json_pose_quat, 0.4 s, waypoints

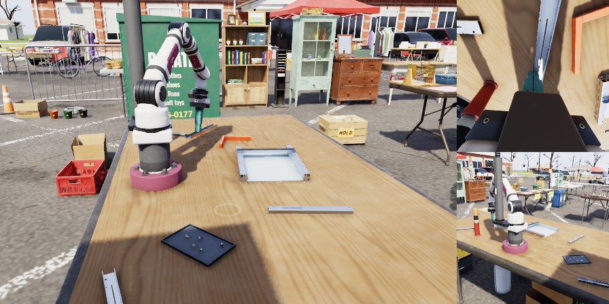R 178 392 66, -11 -14 -98, 79 -62 0, 0. Camera 49 -1078 455, 17 93 -32, 98 -18 0
{"arm": {"position": [0.178, 0.392, 0.066], "rotation": [0.037, 0.896, 0.435, -0.080], "gripper": 0.000}}

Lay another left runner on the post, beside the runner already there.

{"arm": {"position": [0.235, 0.321, 0.085], "rotation": [0.058, 0.770, 0.631, -0.072]}}
